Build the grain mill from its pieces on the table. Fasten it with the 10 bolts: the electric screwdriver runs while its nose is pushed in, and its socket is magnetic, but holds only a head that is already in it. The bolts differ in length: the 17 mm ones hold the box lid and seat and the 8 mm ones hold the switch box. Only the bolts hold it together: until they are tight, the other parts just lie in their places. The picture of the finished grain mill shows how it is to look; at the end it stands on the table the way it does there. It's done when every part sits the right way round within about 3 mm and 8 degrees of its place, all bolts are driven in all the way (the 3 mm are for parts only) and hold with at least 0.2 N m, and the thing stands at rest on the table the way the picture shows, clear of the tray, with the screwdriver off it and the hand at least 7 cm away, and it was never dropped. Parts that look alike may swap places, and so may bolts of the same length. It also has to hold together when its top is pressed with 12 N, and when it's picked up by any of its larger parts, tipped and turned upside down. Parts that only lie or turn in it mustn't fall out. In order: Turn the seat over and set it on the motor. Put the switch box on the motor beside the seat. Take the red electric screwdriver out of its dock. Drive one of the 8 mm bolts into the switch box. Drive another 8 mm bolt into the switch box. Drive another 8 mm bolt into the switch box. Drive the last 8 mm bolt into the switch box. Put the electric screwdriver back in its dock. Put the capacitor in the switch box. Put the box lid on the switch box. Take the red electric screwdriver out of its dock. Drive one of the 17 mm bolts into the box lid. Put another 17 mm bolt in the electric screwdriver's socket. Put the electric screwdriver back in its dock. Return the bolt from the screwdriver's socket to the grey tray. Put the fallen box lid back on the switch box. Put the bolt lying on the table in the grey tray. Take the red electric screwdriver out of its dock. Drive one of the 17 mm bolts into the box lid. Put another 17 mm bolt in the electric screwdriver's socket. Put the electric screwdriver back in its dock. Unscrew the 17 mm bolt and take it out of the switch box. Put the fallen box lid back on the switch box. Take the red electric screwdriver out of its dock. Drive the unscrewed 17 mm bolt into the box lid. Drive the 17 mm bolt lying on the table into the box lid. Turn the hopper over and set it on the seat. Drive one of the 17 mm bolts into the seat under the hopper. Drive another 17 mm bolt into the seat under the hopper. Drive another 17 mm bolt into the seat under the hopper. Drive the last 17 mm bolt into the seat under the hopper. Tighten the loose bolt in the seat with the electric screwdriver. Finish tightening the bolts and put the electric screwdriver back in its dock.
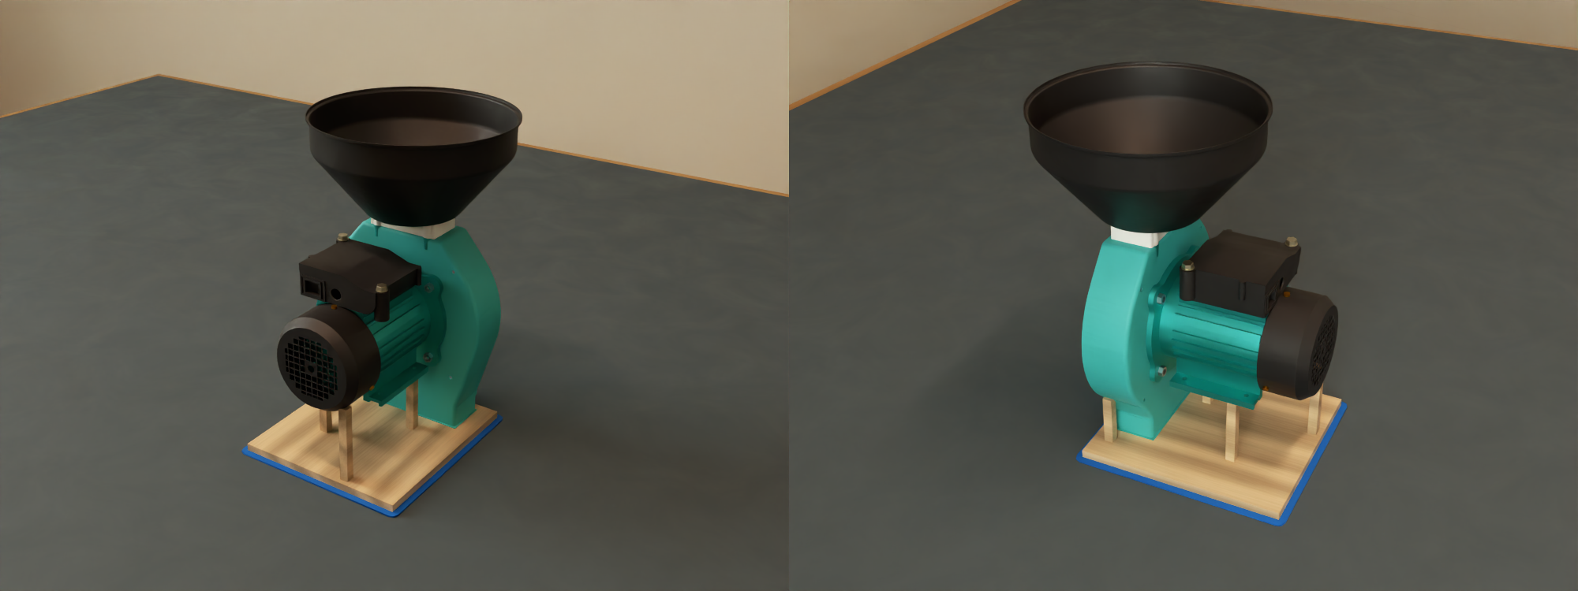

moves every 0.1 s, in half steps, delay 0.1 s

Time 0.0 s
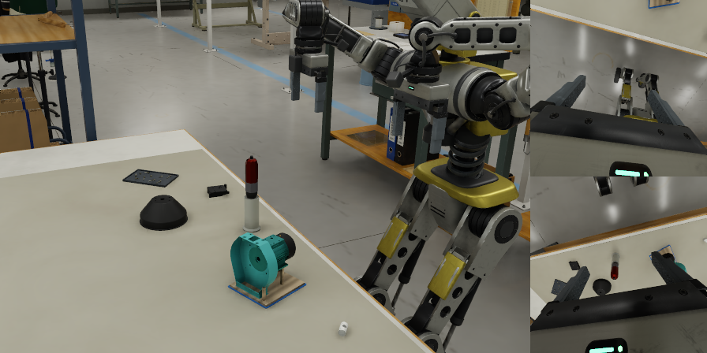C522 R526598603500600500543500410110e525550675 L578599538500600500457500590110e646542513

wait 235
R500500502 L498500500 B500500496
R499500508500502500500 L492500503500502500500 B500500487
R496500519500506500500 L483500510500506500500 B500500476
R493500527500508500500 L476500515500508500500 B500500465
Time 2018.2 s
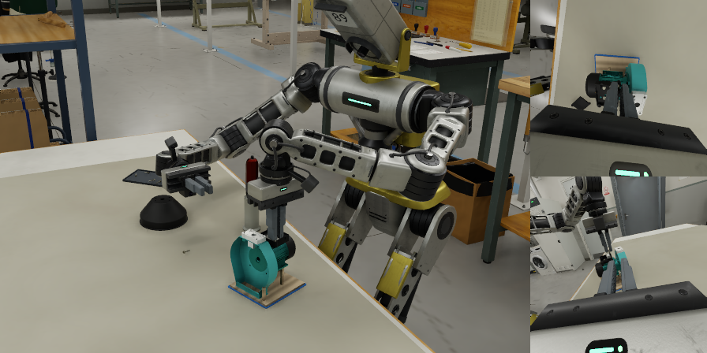C522 R468638563554497416416500446010e476645670 L507647525500600500430500428006e577609519

L500498500
L500496500
L500494500
hold
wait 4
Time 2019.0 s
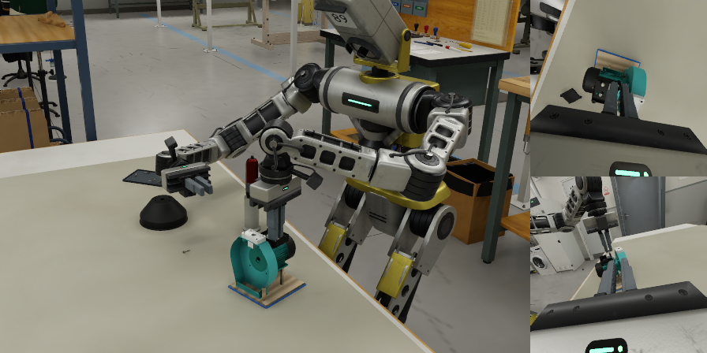C522 R468638563554497416416500446010e476645670 L507647525500600500436500423006e577609519

hold
hold
hold
hold
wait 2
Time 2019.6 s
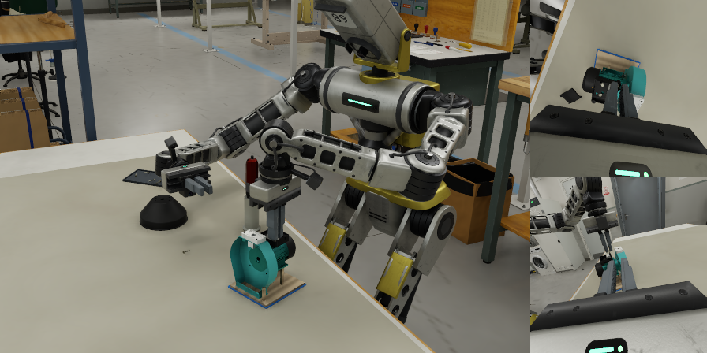C522 R468638563554497416416500446010e476645670 L507647525500600500436500423006e577609519

hold
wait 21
L502498502
L502502502
hold
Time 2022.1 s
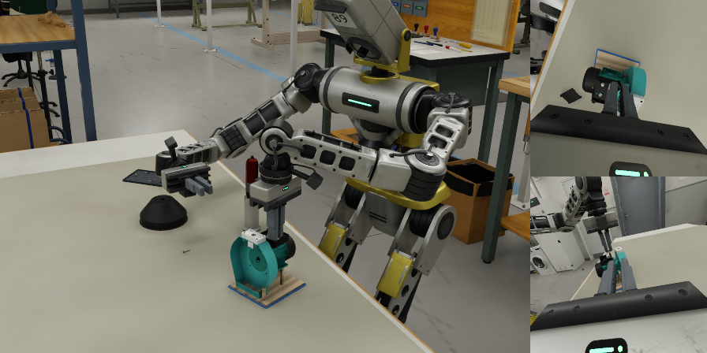C522 R468638563554497416416500446010e476645670 L507647526500600500436500423006e577609519

L500502500500498500515
L500502500500498500508
hold
hold
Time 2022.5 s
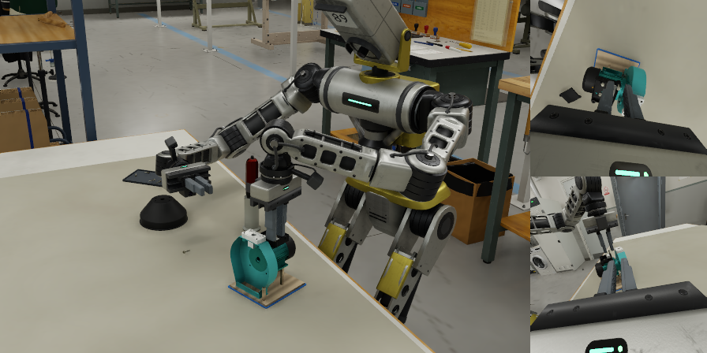C522 R468638563554497416416500446010e476645670 L507647526500600500437500423014e577609519

L500500500500516500500
L500500500500558500500
L500500500500596500500
L500500500500612500500
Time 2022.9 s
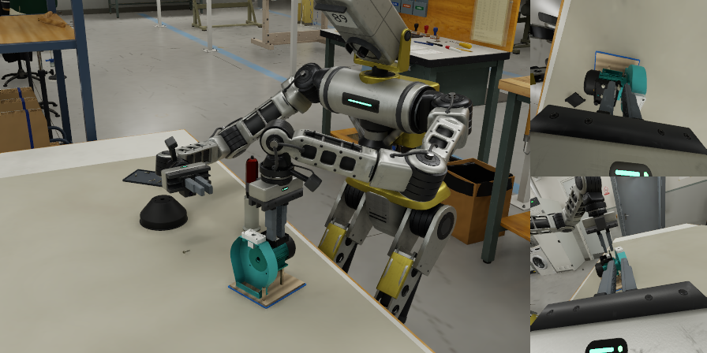C522 R468638563554497416416500446010e476645670 L507648526500600500416500445014e577609519

L500500500500614500500e502488498
L500500500500614500500
L500500500500614500500
L500500500500612500500
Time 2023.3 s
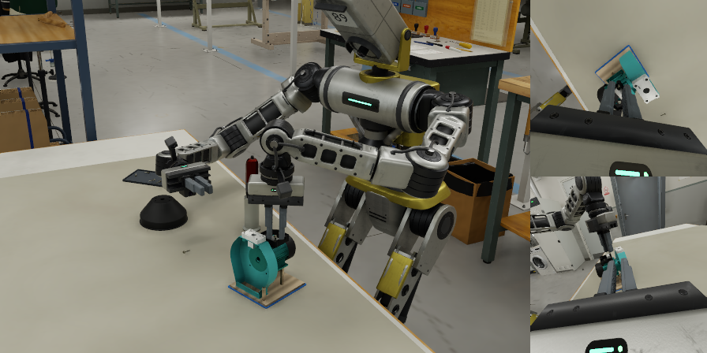C522 R468638563554497416416500446010e476644670 L507648526500600500404500529014e577607519

L500500500500612500500
L500500500498614500500e502488498
L500500500498614500500
L500498500500614500500
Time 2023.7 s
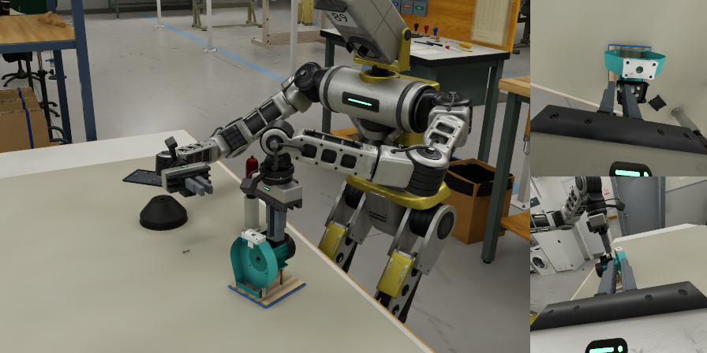C522 R468638563554497416416500446010e476644670 L507648526500600500451500587014e578606519

L500500500500614500500
L500500500500612500500
L500500500500612500500e500490500
Re498502502 L500500500500614500500
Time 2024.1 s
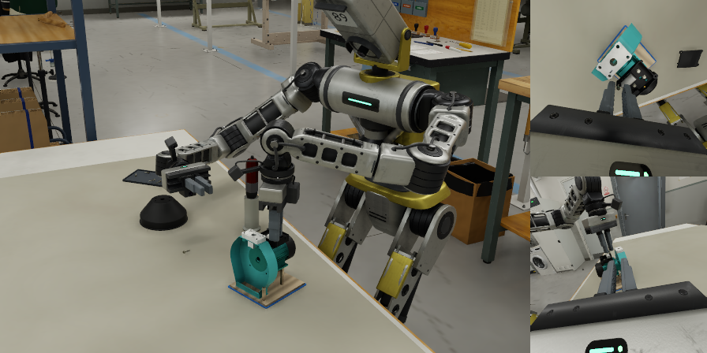C522 R468638563554497416416500446010e476644670 L507648526500600500545500590014e578604518

L500502500500614500500e500494498
L500500500500614498500
L500494500498614500500
L500500502500614500500
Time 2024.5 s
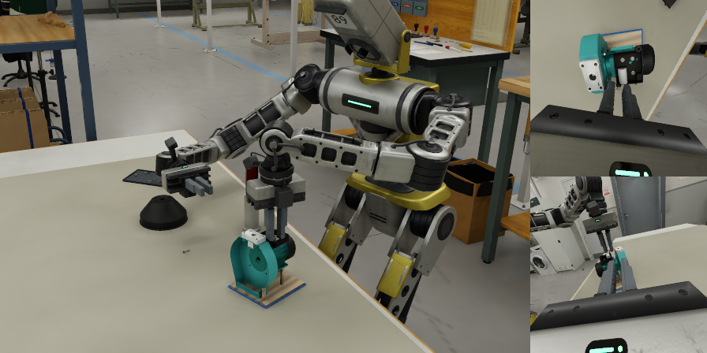C522 R468638563554497416416500446010e476645670 L507647526500600500597500523014e578603518

L500502500500612500500e502494500
L500500500500612500500
L500500500500614500500
L500502500500614500500
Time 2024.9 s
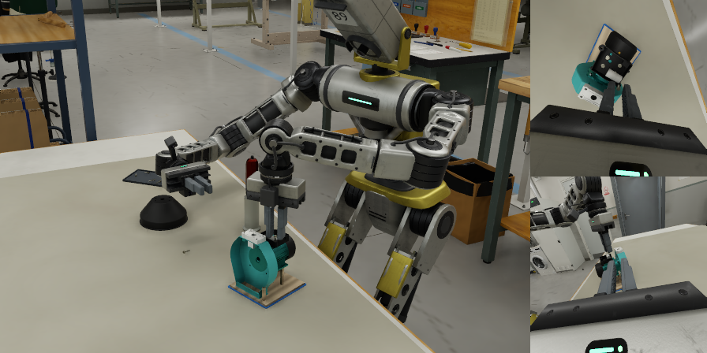C522 R468637563554497416416500446010e476644670 L507647526500600500580500440014e578602518

L500500498500598500500
L500500498500556500500
L500500500500518500496
hold
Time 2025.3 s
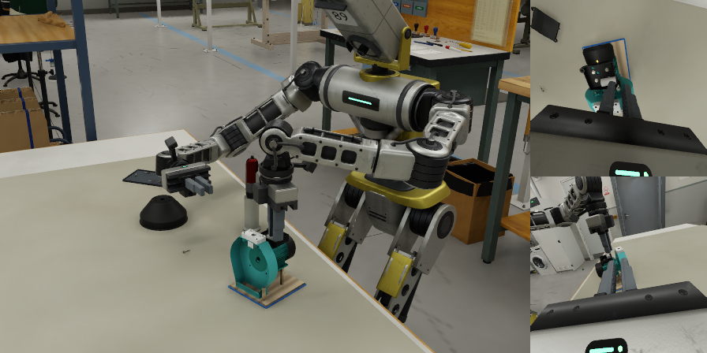C522 R468638563554497416416500446010e476644670 L507648525501600500534499406014e578603518

L500500500500498500497
hold
L500500500500500500497
hold
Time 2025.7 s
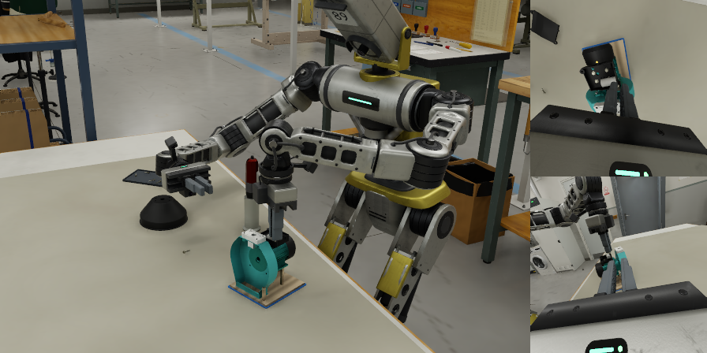C522 R468638563554497416416500446010e476644670 L507648526501600500535499406007e578603518

hold
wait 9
L500500500500482500500
L500500500500446500500e502496498
Re498506500 L500498500500418500500
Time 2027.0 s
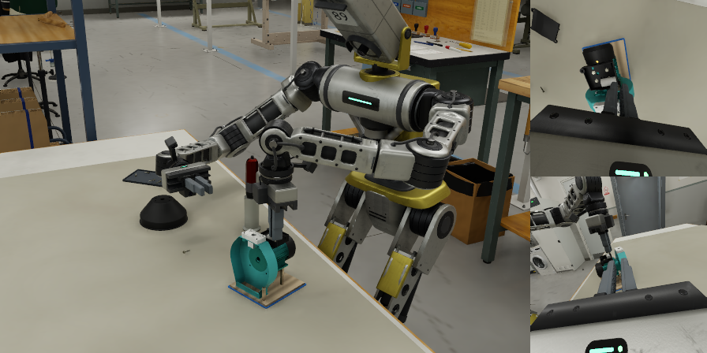C522 R468638563554497416416500446010e476645670 L507648526500600500545500411006e578602518

L500498500500410500500
L500498500500410500500
L500498500500410500500
L500498500500410500500
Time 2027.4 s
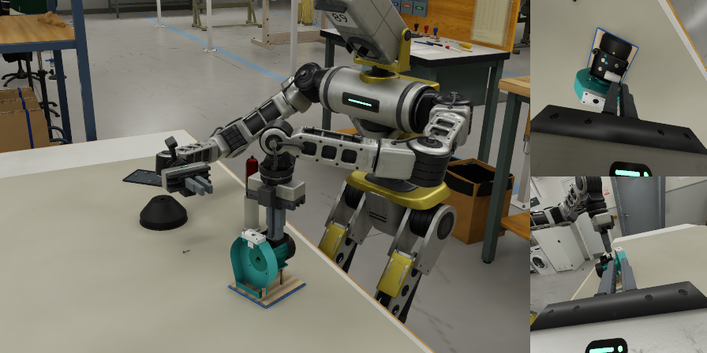C522 R468638563554497416416500446010e476645670 L507648526500600500588500452006e578602518

L500498500500410500500
L500498500500408500500
L500498500500408500500
L500498500500410500500
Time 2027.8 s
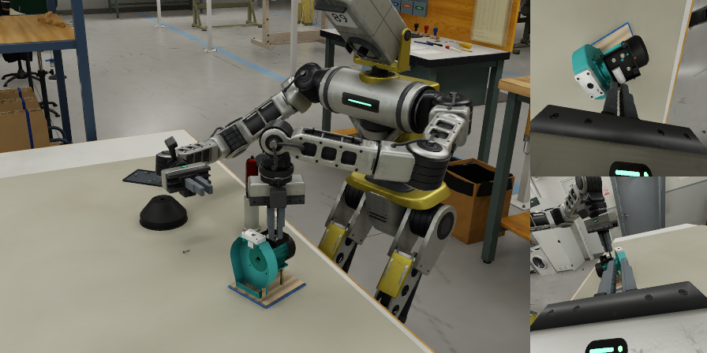C522 R468638563554497416416500446010e476645670 L507648526500600500596500528006e578604518

L500498500500410500500e500498500
L500498500500410500500
L500498500500410500500
L502498500500410498500
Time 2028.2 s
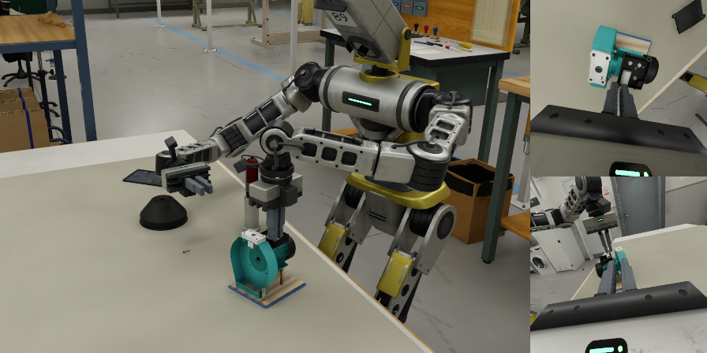C522 R468638563554497416416500446010e476644670 L507648526499600500563500578006e578604518

L502498500500410498500
L502498500500410500500e500500500
L502498500500410500500
L502498500500408500500
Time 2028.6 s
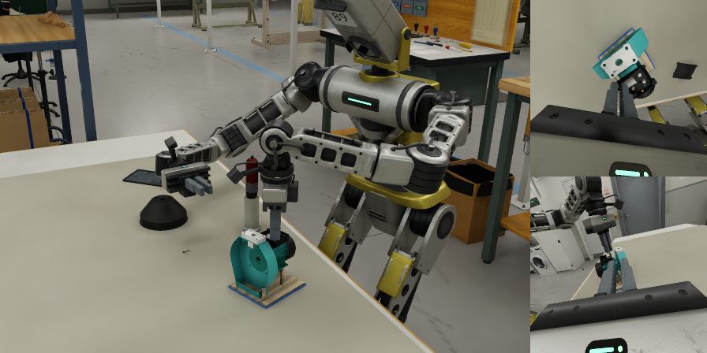C522 R468638563554497416416500446010e476644670 L507647526499600500498500600006e578605518

L502498502500408498500
L502498502500410498500e498500500
L502498502500410500500
L502498502500410500500
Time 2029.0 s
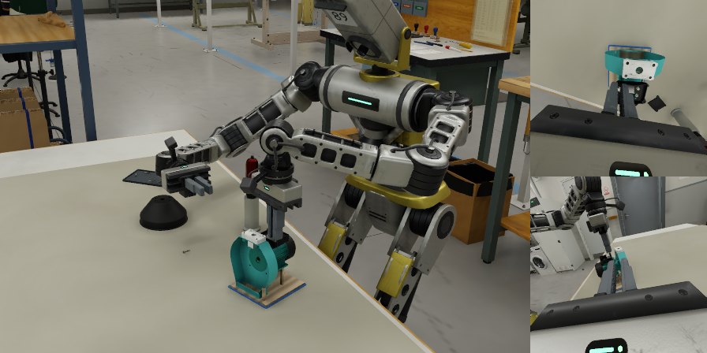C522 R468638563554497416416500446010e476644670 L507647525500600499434500575006e578606519

L502498502502410500500
L502498502502410500500
L500498502502410498500e498500502
L500498502500410498505
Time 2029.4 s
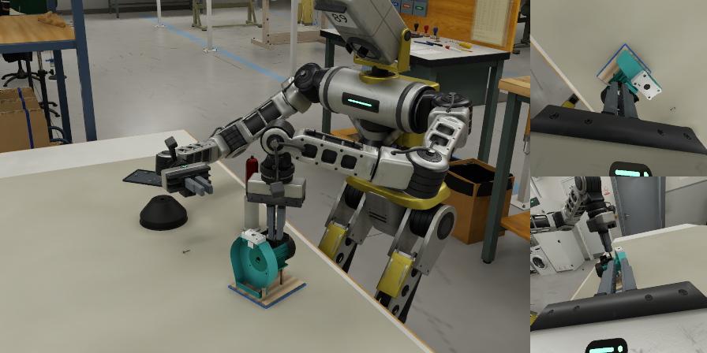C522 R468638563554497416416500446010e476644670 L507647525500600500400500507006e577607519

L500498502500410500500
L500502500500410500500
L500502498500410500500
L500500500500426500500e500502500
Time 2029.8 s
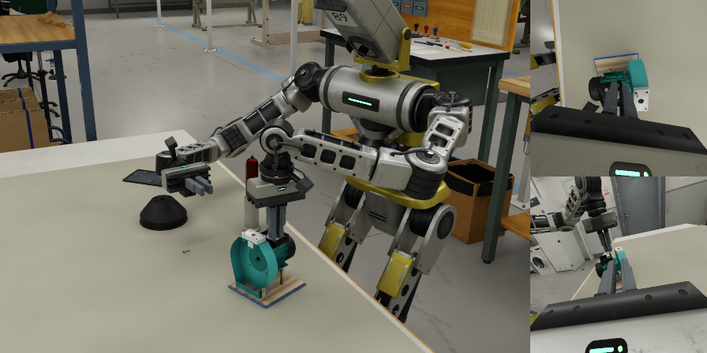C522 R468638563554497416416500446010e476644670 L507647526500600500419500441006e577609520

L500500500500462500500
hold
L500496500
L500494500
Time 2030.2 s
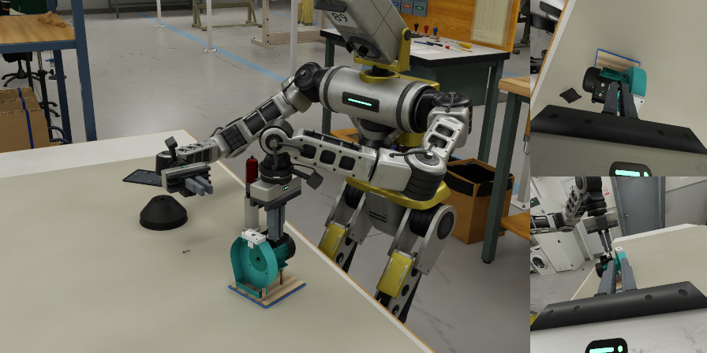C522 R468638563554497416416500446010e476644670 L507647526500600500437500423006e577609519

hold
hold
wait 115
L500498500
L500496500
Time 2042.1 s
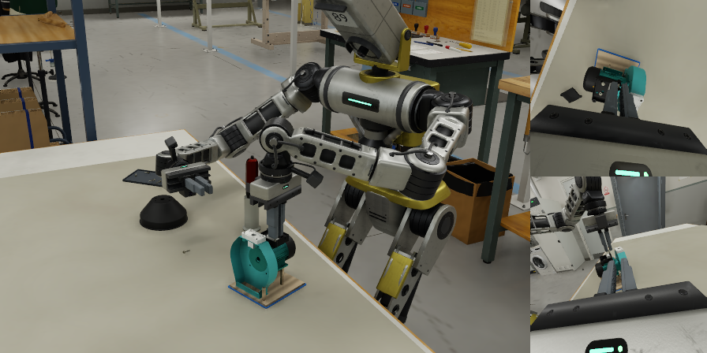C522 R468638563554497416416500446010e476644670 L507647526500600500436500423006e577609519

L500490500
L500486500
L500478500e500478498
L500470500e502464496
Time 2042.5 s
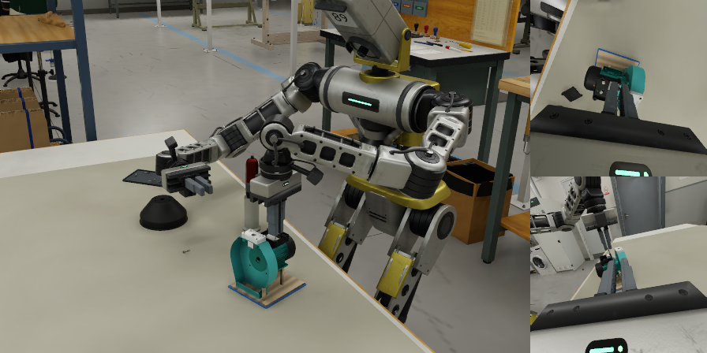C522 R468638563554497416416500446010e476644670 L507644526500600500436500423006e576606519

L500466500e502460496
L500468500e502464498
L500472500
L502484500
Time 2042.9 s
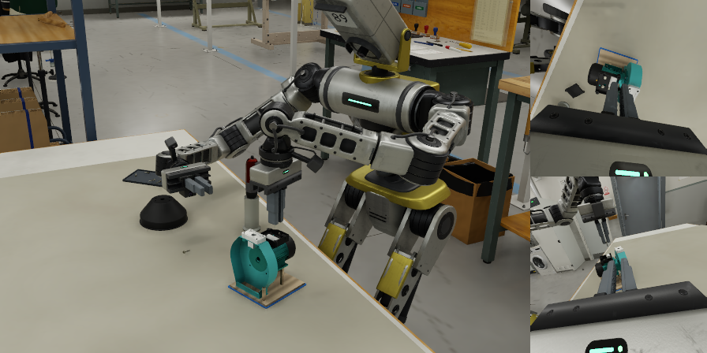C522 R468637563554497416416500446010e476643670 L507637526500600500436500423006e577598519

L500494500
hold
hold
hold
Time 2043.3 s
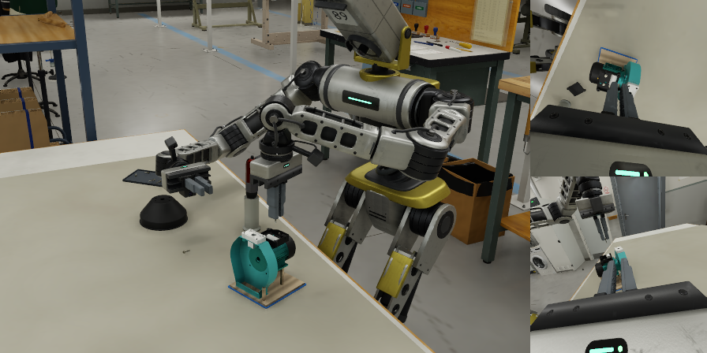C522 R468638563554497416416500446010e476644670 L507635526500600500436500423006e576598519

hold
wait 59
R503500494 L496500502500506500500
R509500487502500502506 L493498507500514500500
R512500480 L485498512500524500500
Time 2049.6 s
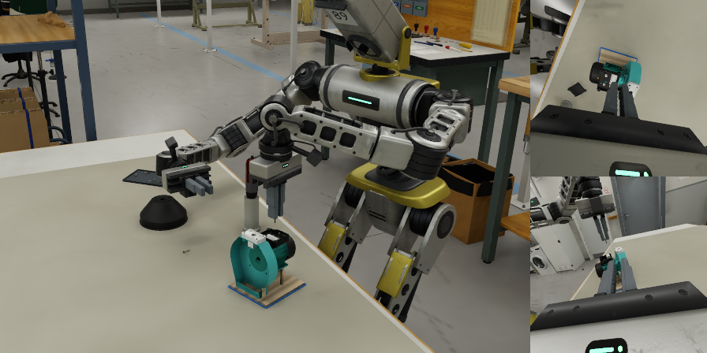C522 R468638562554497416416500446011e476644670 L506635526500600500434500425006e576598519

R516500478504500502500 L478496517500536500500
R514500478 L471496524500548500500
R510500483502502502500 L465496526500556500500
R507502489 L465496528500558502500
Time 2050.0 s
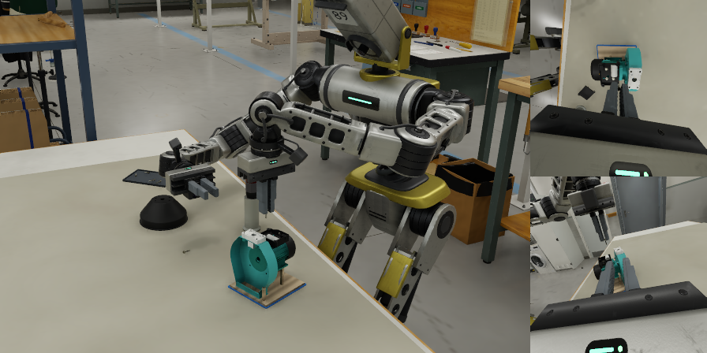C522 R472638557554500416416500446016e476643667 L500634531501600500411501454006e569597523

L465494528500558502500
L465492526498558502500
L465494526498556500500
L465494528500556500500
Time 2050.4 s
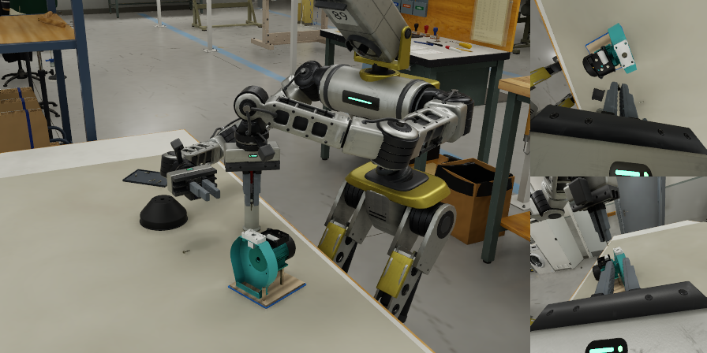C522 R472638556554500416416500446016e476644666 L492633537500600499400500497006e562595528

L465494528500558500500e467484530
L465494526500558500500
L465496526500558500500
L465496528500558502500
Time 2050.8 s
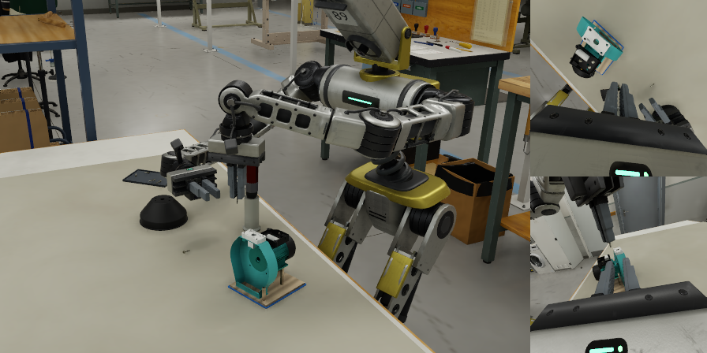C522 R472638556554500416416500446016e476644666 L484632543500600500409500541006e554593536

L465494528500558502500
L467498526500554500500
L471502524500548500500
L478508517498538500500
